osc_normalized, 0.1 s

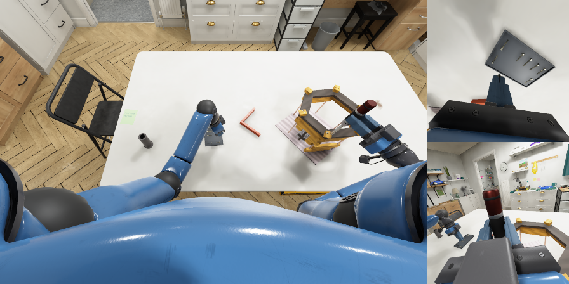R 423 -483 336, 86 51 1, 51 -86 0, 29. L 512 -31 66, 7 -26 -96, 90 44 -6, 2. Base. Head 0 64. Camera 91 1 826, 44 0 -90, 0 -100 0

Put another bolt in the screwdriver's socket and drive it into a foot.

[0.000, 0.000, 0.000, 0.000, 0.000, 0.000, 1.00, 0.006, -0.085, 0.033, -0.134, 0.054, 0.155, 1.00, 0.000, 0.000, 0.000, 0.000, 0.000]
